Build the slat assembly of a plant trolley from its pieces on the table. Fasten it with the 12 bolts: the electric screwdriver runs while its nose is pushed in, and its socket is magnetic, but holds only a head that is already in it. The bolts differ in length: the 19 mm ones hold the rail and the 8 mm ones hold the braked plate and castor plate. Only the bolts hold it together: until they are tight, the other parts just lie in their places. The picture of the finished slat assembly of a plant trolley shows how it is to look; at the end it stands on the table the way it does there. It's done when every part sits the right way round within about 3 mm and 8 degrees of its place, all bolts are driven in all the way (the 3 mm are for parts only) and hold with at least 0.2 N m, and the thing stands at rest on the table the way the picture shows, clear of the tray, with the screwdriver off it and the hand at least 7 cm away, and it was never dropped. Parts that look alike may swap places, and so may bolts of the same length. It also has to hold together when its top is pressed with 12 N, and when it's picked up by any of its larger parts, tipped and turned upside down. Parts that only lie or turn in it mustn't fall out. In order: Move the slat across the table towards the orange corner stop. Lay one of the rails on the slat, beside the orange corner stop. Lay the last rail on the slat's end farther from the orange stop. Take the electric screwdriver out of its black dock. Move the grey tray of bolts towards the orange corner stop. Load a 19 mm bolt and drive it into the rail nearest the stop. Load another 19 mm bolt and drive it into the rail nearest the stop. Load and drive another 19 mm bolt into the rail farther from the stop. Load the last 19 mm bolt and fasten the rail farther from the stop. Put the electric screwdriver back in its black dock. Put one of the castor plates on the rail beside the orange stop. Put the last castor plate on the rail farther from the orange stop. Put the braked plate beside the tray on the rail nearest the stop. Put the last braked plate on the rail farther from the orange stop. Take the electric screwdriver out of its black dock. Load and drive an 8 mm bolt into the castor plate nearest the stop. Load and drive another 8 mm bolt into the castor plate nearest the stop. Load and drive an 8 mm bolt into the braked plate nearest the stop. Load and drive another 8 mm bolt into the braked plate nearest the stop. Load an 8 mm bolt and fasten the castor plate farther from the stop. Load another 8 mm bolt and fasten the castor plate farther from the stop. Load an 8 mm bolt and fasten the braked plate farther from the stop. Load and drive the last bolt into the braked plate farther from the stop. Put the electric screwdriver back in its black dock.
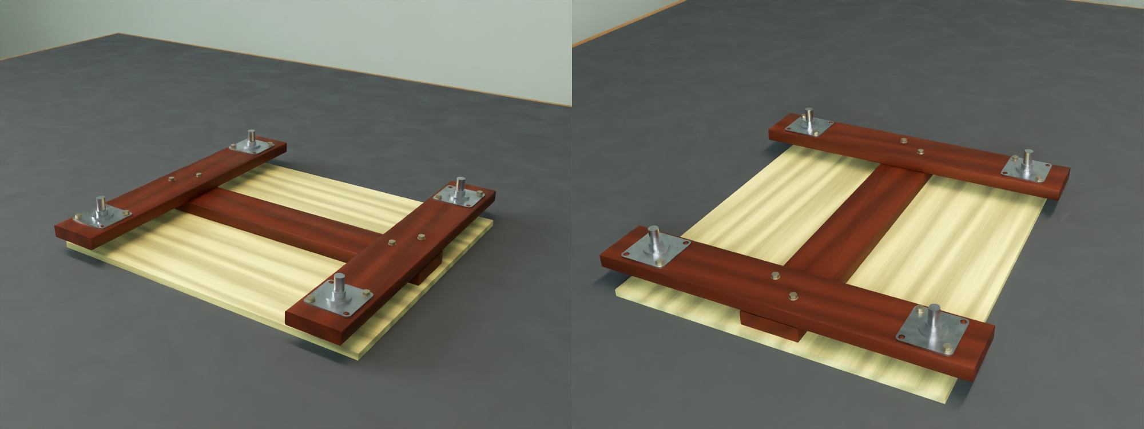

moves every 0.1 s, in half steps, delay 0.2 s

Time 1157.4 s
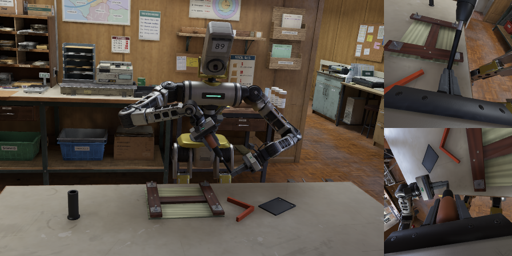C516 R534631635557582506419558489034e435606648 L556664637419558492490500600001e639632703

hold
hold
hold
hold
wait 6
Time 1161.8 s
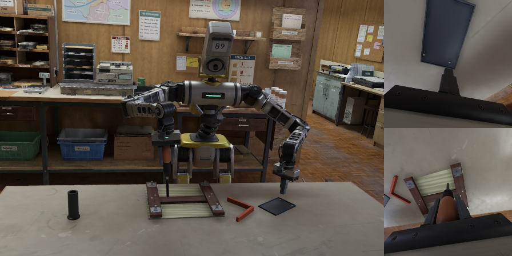C516 R481633584506600502401506487034e438591643 L616679627500600500434500575000e645618693

hold
R499498497499500502500
R500498500
hold
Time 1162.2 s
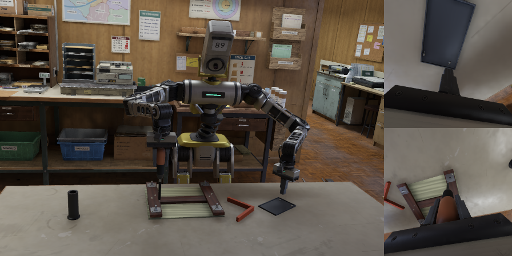C516 R477634579501600501401501487034e441589641 L615679627500600500434500575000e645618693

hold
hold
hold
hold
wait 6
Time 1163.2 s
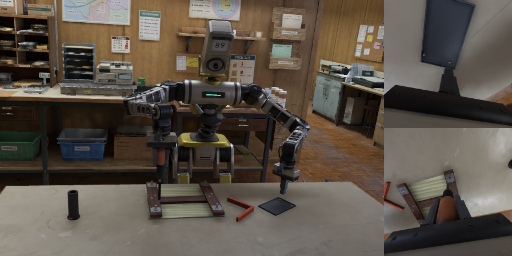C516 R477634579501600501401501487034e441589641 L615679627500600500434500575000e645618693

hold
hold
hold
hold
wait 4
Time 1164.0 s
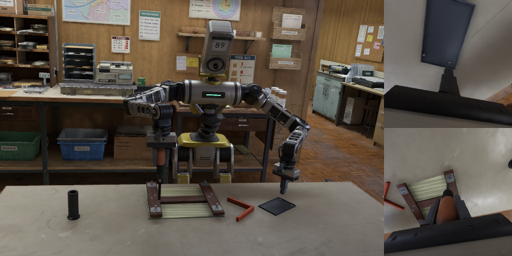C516 R477634579501600501401501487034e441589641 L615679627500600500434500575000e645618693

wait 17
L500506500
L500514500
L499522502
L499526502500498500500e493518500
L500522500
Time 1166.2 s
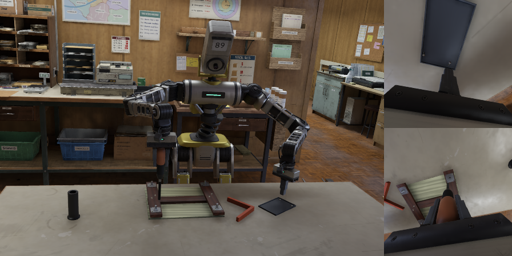C516 R477634579501600501401501487034e441589641 L615680627500600500434500575000e645618693

L501516498
L501508498
L500508500
hold
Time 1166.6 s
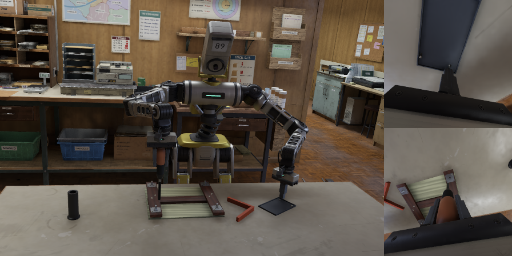C516 R477634579501600501401501487034e441590641 L615685626500600500434500575000e644621693

hold
hold
hold
hold
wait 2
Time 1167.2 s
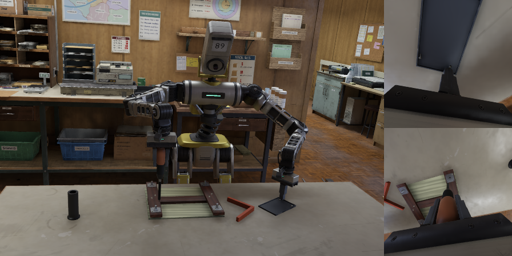C516 R477634579501600501401501487034e441590641 L615685626500600500434500575000e643621693

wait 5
L498502499
L495502497
L490502493
L486502488
L488502489
L490500490
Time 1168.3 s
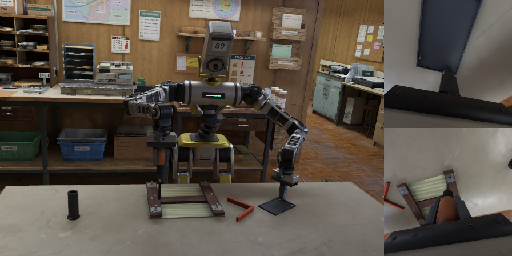C516 R477634579501600501401501487034e441590641 L615685626500600500434500575000e643621692

L493502495
hold
L502498501
L503492502500500500514
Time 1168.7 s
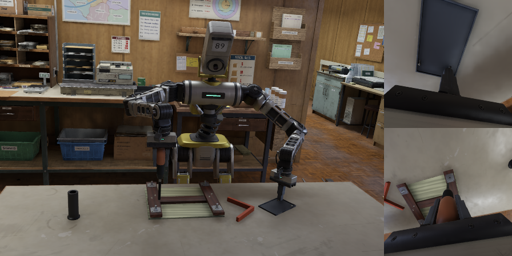C516 R477634579501600501401501487034e441590641 L612685624500600500434500575000e641622690

L503484502500500500508
L503478502
L505478503500500500504
L505480503
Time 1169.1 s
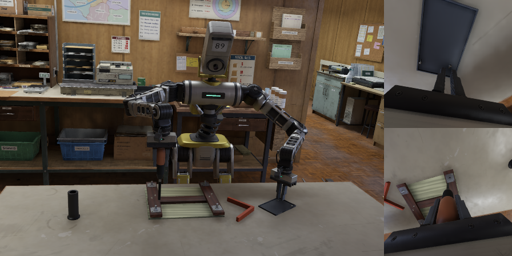C516 R477634579501600501401501487034e441590641 L613684624500600500434500575006e642622690

L503486502
hold
L500500500
hold
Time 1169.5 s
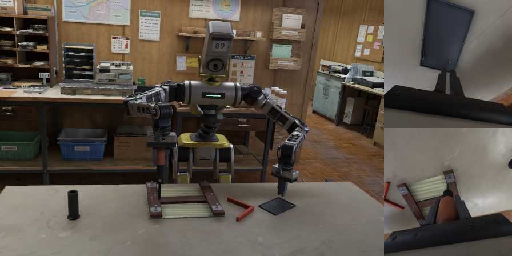C516 R477634579501600501401501487034e441590641 L614680625500600500434500575010e643620691

hold
hold
hold
hold
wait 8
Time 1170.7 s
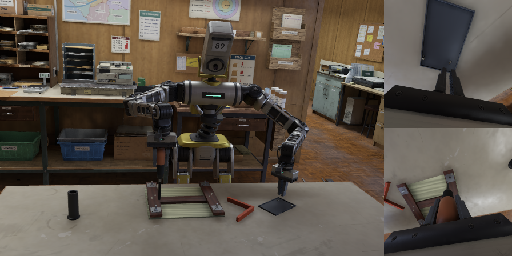C516 R477634579501600501401501487034e441590641 L614680625500600500434500575010e643620691

hold
hold
hold
hold
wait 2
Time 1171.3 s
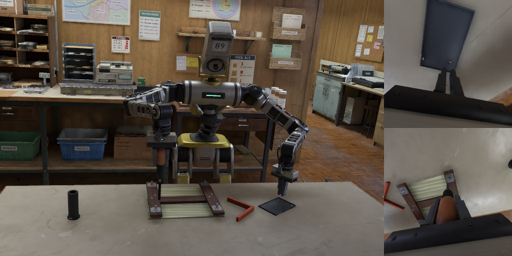C516 R477634579501600501401501487034e441590641 L614680625500600500434500575010e643620691

hold
hold
hold
hold
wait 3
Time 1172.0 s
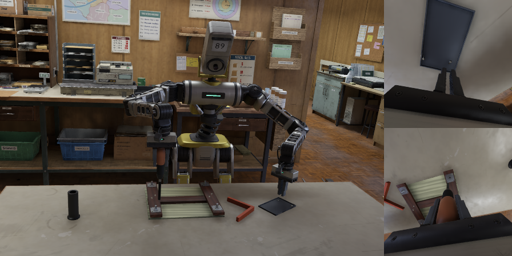C516 R477634579501600501401501487034e441590641 L614680625500600500434500575010e643620691

hold
hold
hold
hold
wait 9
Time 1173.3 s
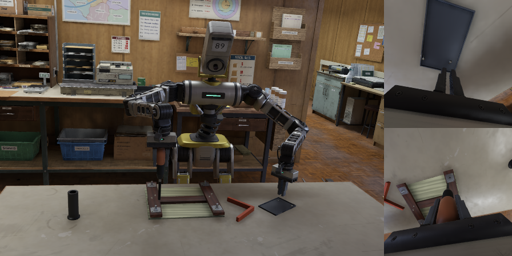C516 R477634579501600501401501487034e441590641 L614680625500600500434500575010e643620691

hold
hold
hold
hold
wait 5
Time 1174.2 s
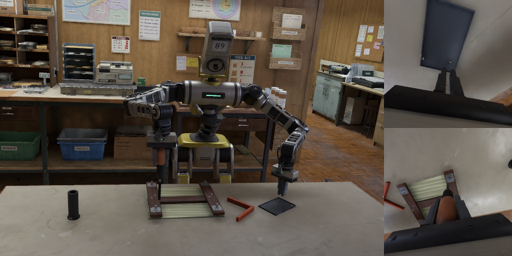C516 R477634579501600501401501487034e441590641 L614680625500600500434500575010e643620691

hold
hold
hold
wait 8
L500500500500502500500
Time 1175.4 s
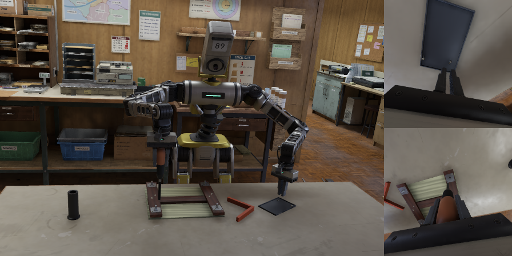C516 R477634579501600501401501487034e441590641 L614680625500600500434500575010e643620691

R500504500 L498506499500510500500
R500510500 L496514495500520500500
R501520498 L495520494500528500500
R501524498 L495520494500530500500
R501524498 L498520496500520500500
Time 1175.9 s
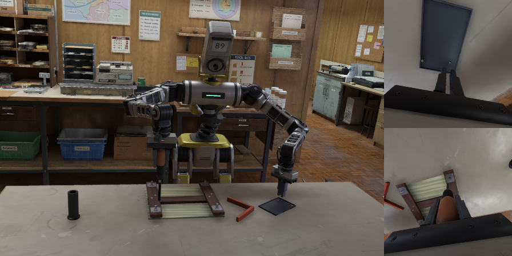C516 R477635579501600501401501487034e441590641 L613681624500600500439500579010e643620690

R501518498 L499516497500510500500
R503510499 L500512500
R503506499 L499508502
L499506502
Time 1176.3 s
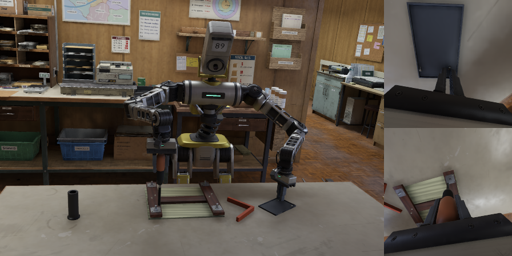C516 R477640579501600501401501487034e441593641 L613685623500600500452500588010e641621689

R500506500
L500504500
hold
hold
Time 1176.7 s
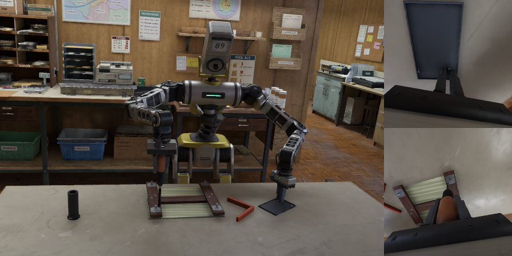C516 R477641579500600501401500487034e442593641 L612686624500600500453500588010e641622689

hold
hold
hold
R500504500
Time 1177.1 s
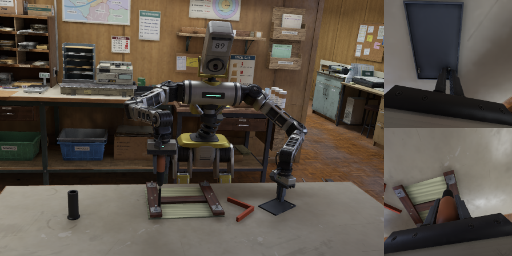C516 R477641579500600501401500487034e442593641 L612686624500600500453500588010e641622689

R500500500
R499496502
R499498502
R500500500
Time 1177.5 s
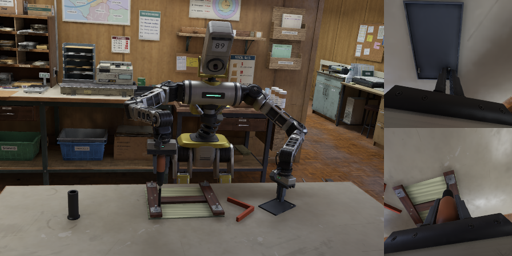C516 R477641579500600501401500486034e442593641 L612686624500600500453500588010e641622689

R500504500
R500504500
hold
hold
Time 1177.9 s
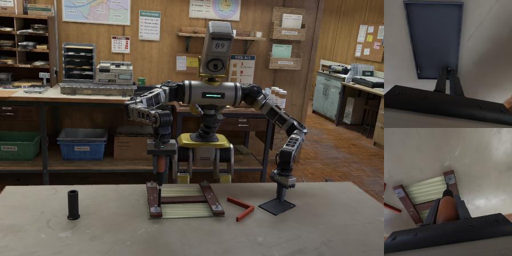C516 R477641579501600501401501487034e441593641 L612686624500600500453500588010e641622689

hold
hold
hold
hold
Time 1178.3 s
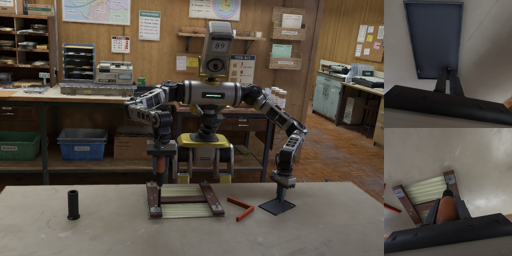C516 R477642579501600501401501487034e441593641 L612686624500600500453500588010e641622689

hold
hold
hold
hold
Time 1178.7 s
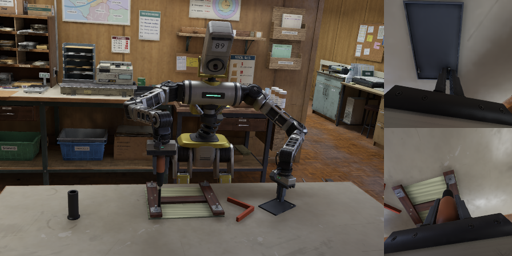C516 R477642579501600501401501487034e441593641 L612686624500600500453500588010e641622689

hold
hold
hold
hold
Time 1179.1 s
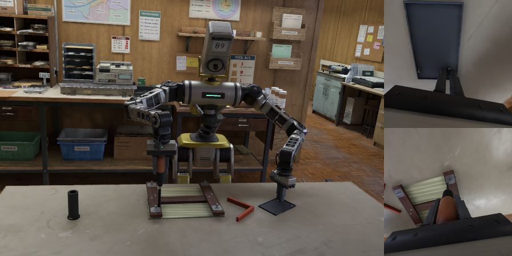C516 R477642579501600501401501487034e441593641 L612686624500600500453500588010e641622689

hold
hold
hold
hold
